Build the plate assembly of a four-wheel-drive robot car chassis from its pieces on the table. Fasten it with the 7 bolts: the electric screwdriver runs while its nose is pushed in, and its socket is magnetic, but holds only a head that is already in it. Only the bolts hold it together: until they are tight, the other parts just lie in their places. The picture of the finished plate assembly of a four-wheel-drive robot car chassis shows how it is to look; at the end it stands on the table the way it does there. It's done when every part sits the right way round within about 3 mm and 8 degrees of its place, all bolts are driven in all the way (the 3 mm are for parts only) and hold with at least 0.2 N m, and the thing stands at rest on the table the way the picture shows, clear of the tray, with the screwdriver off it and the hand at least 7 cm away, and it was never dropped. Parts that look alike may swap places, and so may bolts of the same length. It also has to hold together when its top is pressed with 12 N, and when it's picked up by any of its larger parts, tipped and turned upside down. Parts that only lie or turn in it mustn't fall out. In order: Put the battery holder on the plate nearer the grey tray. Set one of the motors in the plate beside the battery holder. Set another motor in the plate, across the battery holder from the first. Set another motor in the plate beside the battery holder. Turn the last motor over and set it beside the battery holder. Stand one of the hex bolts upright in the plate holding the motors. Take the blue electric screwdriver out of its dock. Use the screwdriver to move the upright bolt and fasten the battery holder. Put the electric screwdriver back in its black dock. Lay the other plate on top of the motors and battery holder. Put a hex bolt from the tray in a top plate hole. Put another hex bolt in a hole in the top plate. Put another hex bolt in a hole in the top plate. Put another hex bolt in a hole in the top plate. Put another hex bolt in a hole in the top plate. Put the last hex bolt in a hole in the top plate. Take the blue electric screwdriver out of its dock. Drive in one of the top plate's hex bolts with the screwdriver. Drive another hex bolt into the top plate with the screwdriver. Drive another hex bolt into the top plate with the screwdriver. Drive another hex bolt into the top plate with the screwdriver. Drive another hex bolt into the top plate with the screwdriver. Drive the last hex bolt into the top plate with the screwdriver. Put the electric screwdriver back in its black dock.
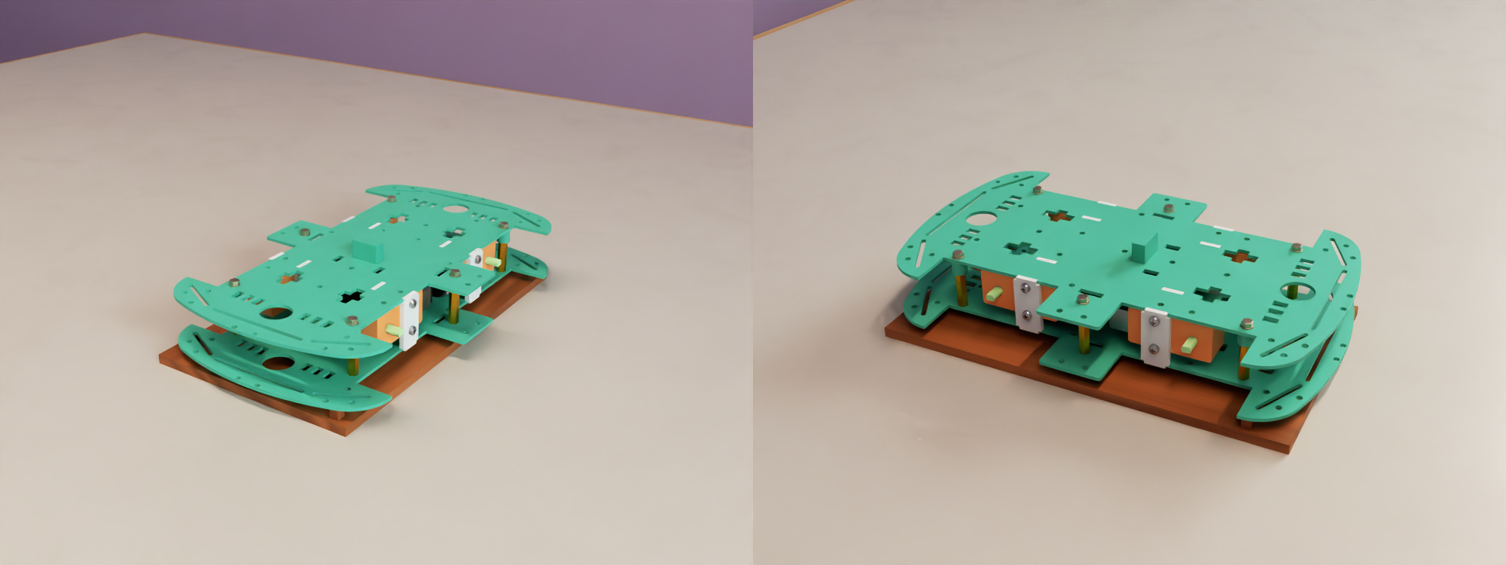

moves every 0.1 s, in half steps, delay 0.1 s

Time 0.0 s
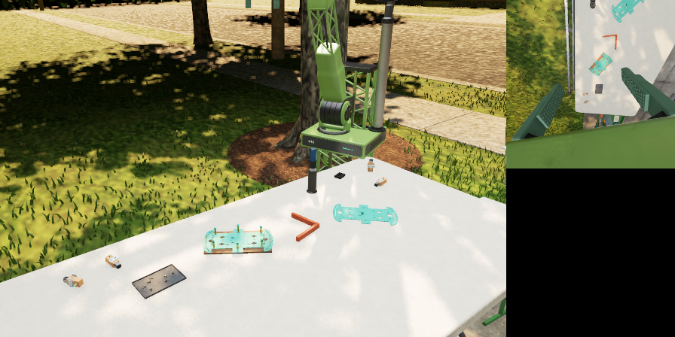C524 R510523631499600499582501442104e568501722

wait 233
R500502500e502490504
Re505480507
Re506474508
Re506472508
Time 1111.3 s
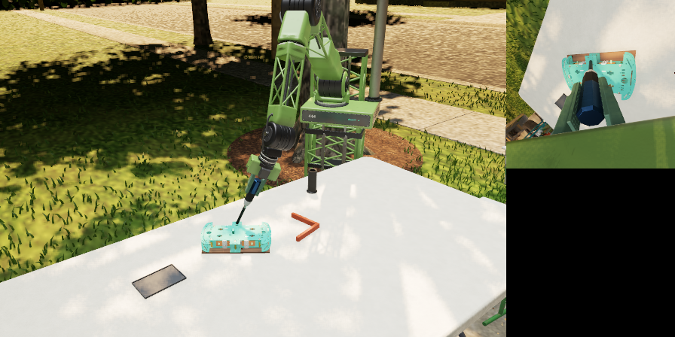C524 R497680587458591503590541510028e545523640

R500488500
R500488500
R500494500502500501500
hold
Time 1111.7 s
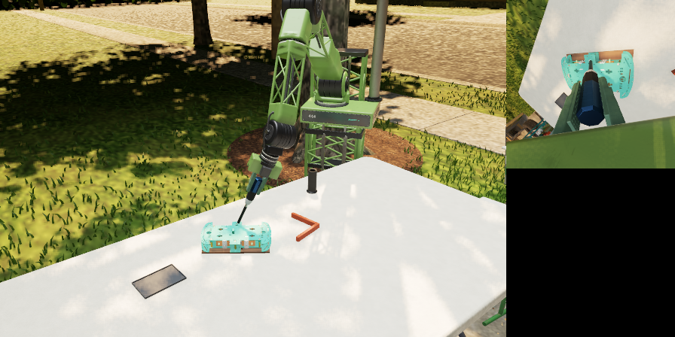C524 R497679587460591502591540510028e545522640

hold
hold
hold
hold
hold
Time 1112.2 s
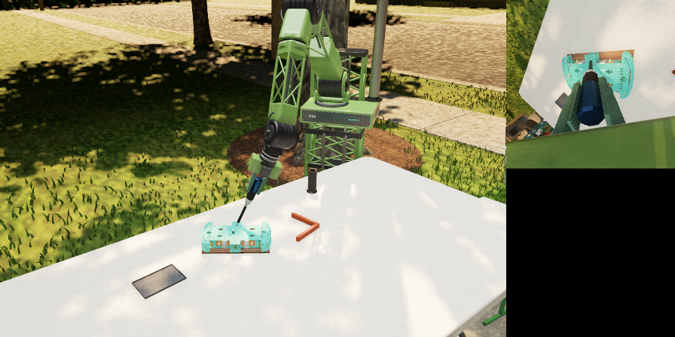C524 R497679587459591503591540510028e545522640

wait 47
R502496501
R503492503
R506484505500498497500
R511478512499496492500
R517470520499496486500
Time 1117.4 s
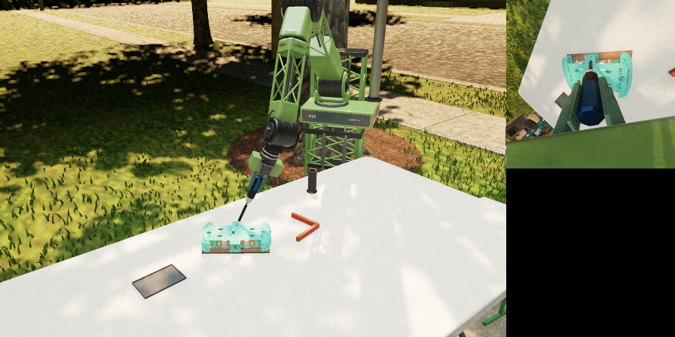C524 R498677588461592502592538511028e546520641

R523464528500494482500
R529464534501492477500
R531464538501492474500
R532464536500492476500
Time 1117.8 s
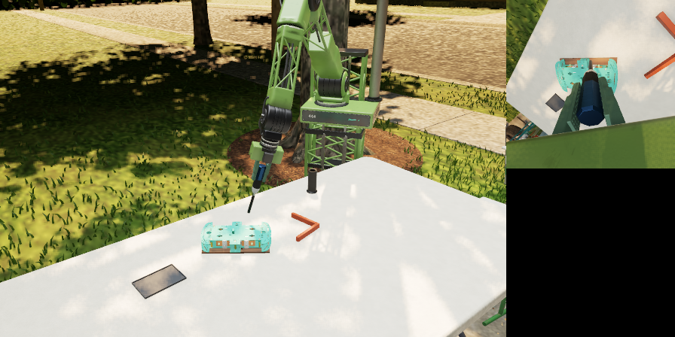C524 R504669595477597501596522517028e544509651

R531462535500492476500
R528464532500494476500
R526468528500494479500
R523474523500494482500
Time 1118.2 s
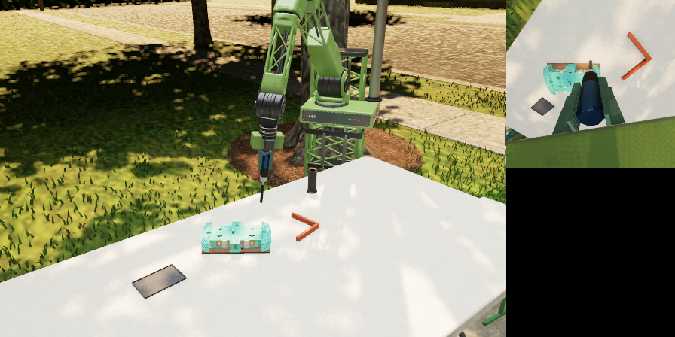C524 R511661603494600500597506522028e543501659

R517480517501496487500
R508488512501498493500
hold
hold
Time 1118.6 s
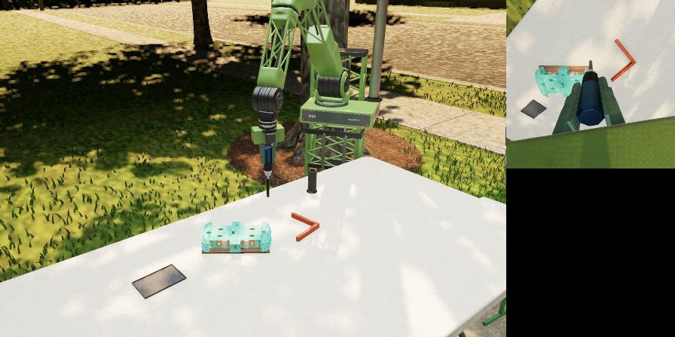C524 R513658605500600500597500524028e543499662

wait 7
B499501500
B495503499
B487508496
B479515494
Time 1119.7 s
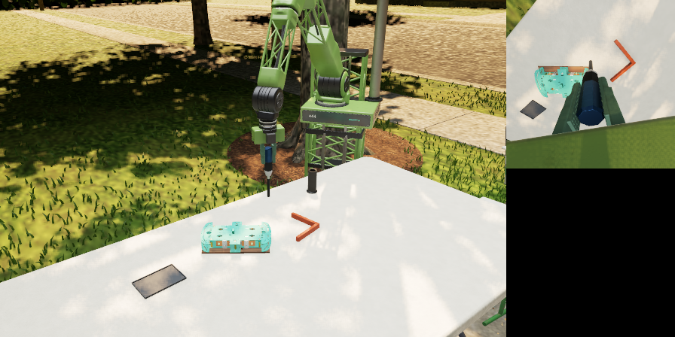C524 R514659606500600500597500524028e544499664

B470520492
B462523490
B457528488
B452531486
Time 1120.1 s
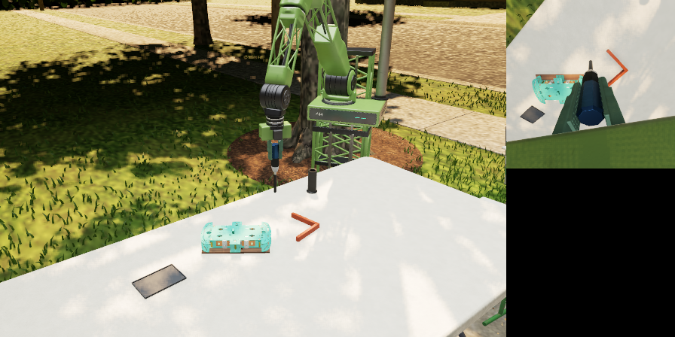C524 R523658619500600500598500521028e556499677

B447532486
B444533485
B443533485
B443532485
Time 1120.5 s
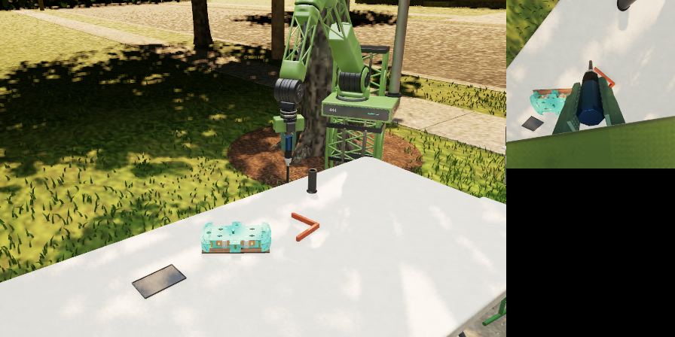C524 R538658639500600500599500517028e574499696

B444530485
B447528486
B452525487
B457522489
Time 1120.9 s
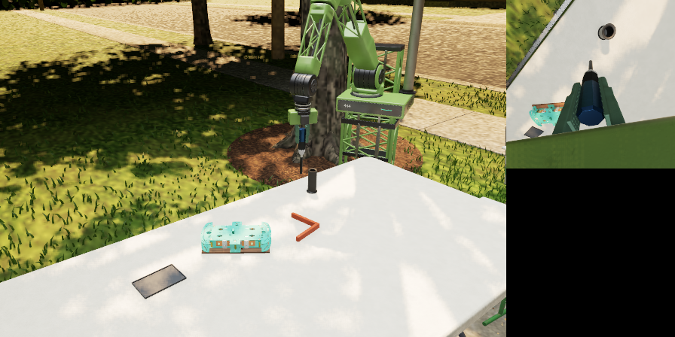C524 R553658660500600500599500512028e591499715

B464518490
B472514492
R498500499 B480509495
B489505497
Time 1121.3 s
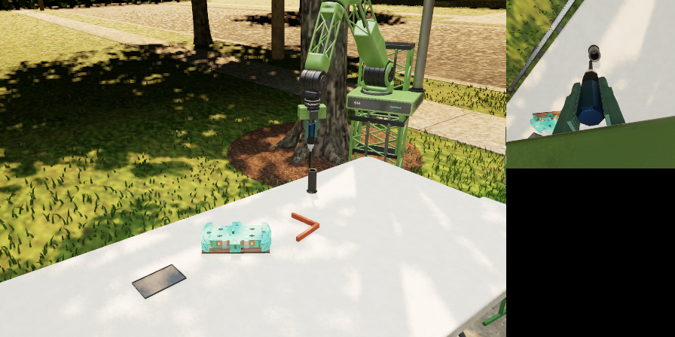C524 R562658672500600500600500510028e599499724

hold
hold
hold
hold
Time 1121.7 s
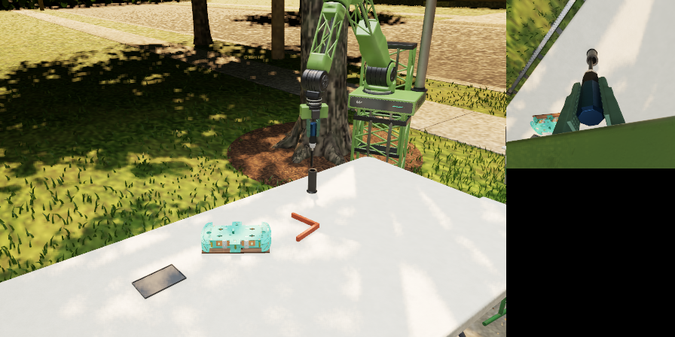C524 R563659674500600500600500509028e601499726

hold
hold
hold
hold
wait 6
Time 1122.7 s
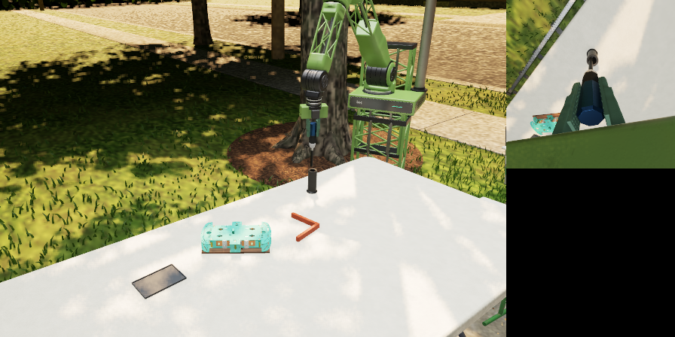C524 R563659674500600500600500509028e601499726

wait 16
R501502498
R504506498
R507514498
R507522498
R504530498
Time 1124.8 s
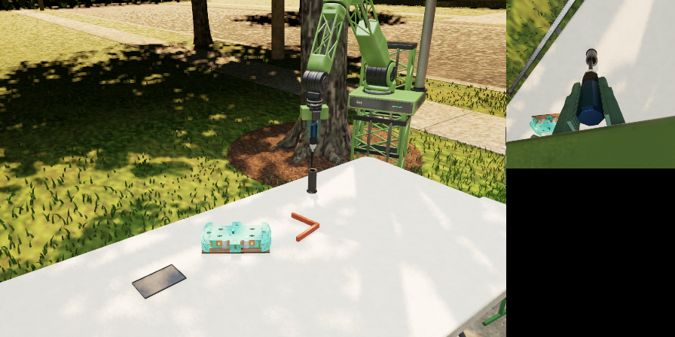C524 R564661673500600500600500509028e601501724

R503536500
R500542500
R500546500
R500552500
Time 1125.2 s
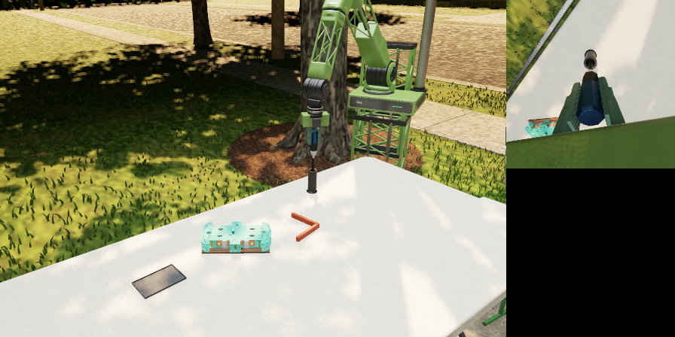C524 R565670673500600500600500509028e598507719

R500552500
R500552500
R500548500
R500540500
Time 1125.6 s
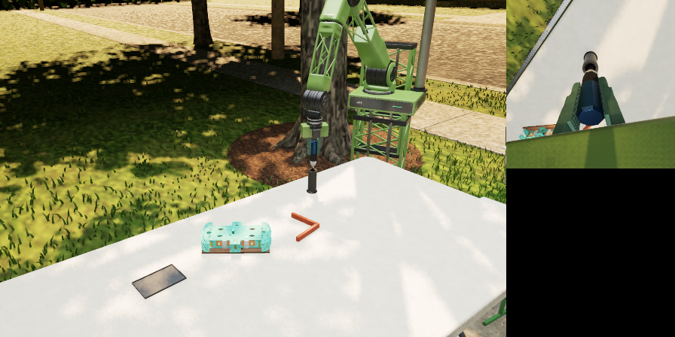C524 R565682673500600500600500509028e594516714

R500526500
R502514501
R502508501
hold
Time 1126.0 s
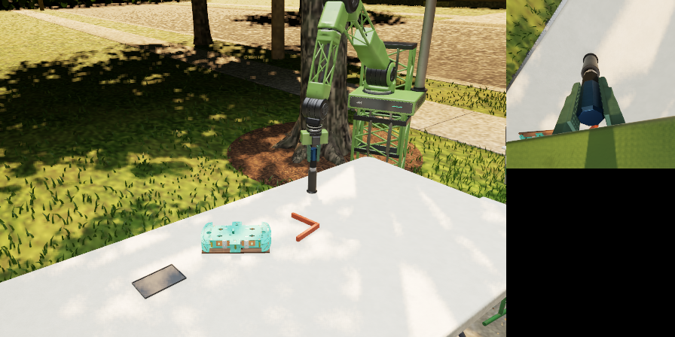C524 R565687673500600500600500509028e593518712

R501502498498500499515
hold
R500500500500500500500
hold
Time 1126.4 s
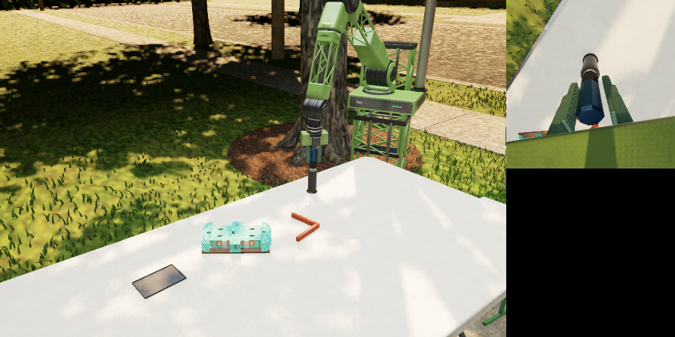C524 R565688673500600500600500509042e592519711

R500500500
hold
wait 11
R500496500
R500488500
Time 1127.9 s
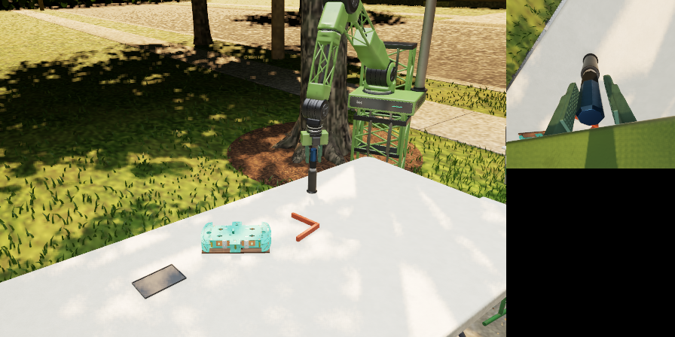C524 R565688673500600500600500509043e592519712

R500476500
R500464500
R500452500
R500442500
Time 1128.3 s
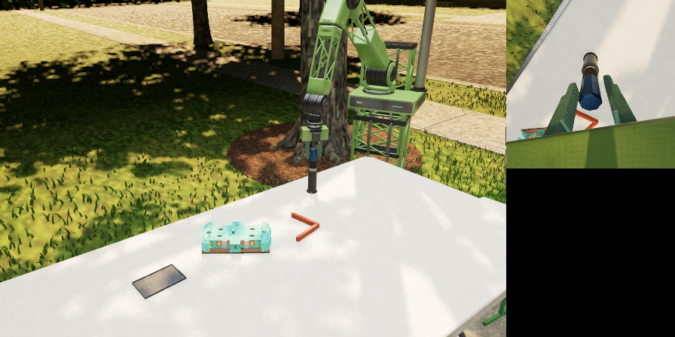C524 R565680673500600500600500509043e595513715

R500440500
R500448500
R498462499
R500476497
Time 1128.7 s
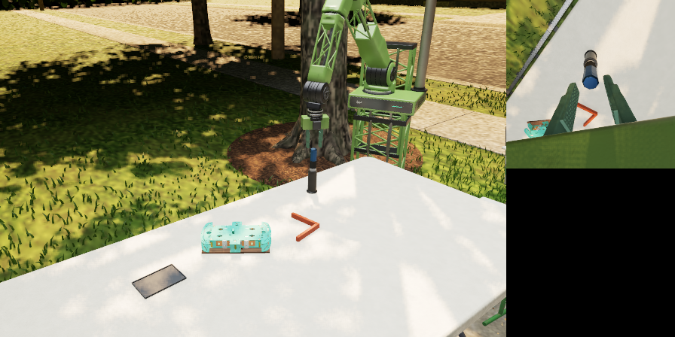C524 R565669673500600500600500509043e599505720

R501488498
R500496500
hold
hold
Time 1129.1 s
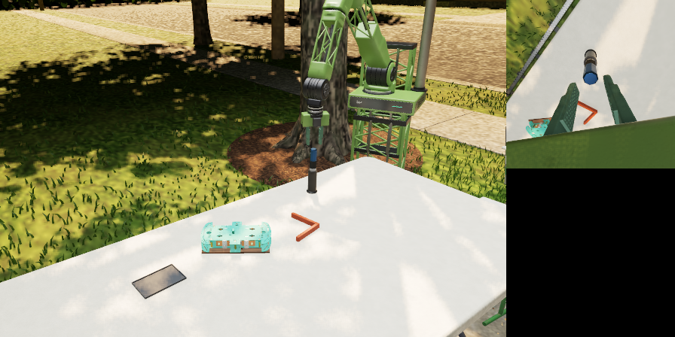C524 R565667673500600500600500509043e599504721

hold
hold
hold
hold
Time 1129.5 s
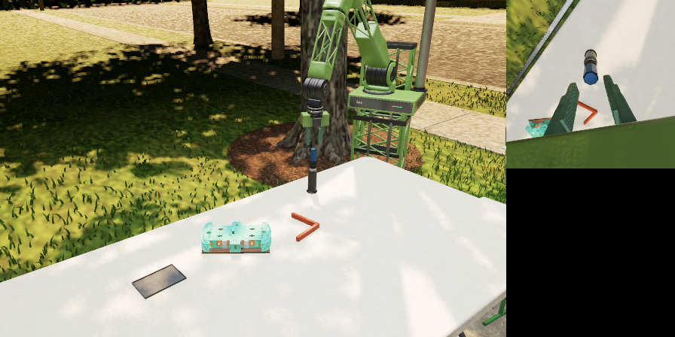C524 R565667673500600500600500509043e599504721

hold
hold
hold
hold
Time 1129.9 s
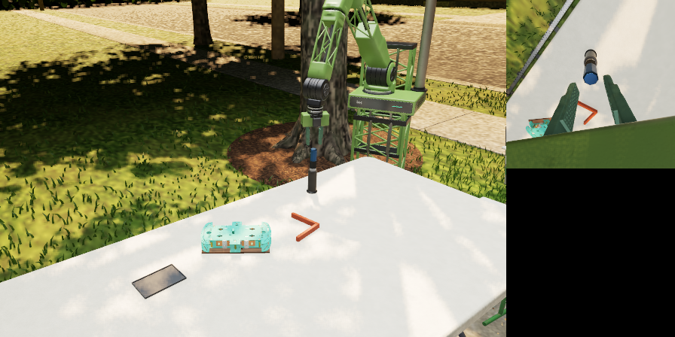C524 R565667673500600500600500509043e599504721

done
